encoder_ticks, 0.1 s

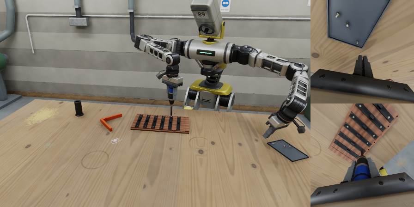R joints 103 25 -104 98 -79 80 86, 431 -65 146, -1 1 -100, -26 -97 0, 32. L joints 65 73 -77 74 -70 84 57, 406 435 43, -11 -39 -91, 87 -48 10, 3. Torso joints 348. Base. Camera 1491 454 623, -79 -46 -40, -51 86 1
3224,2328,863,3165,1155,2958,3026,32,2786,2876,1167,2888,1249,3002,2694,3,348,0,0,2048

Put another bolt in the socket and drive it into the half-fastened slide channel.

3222,2327,862,3165,1153,2956,3027,22,2801,2877,1135,2863,1217,2996,2772,7,350,0,0,2048
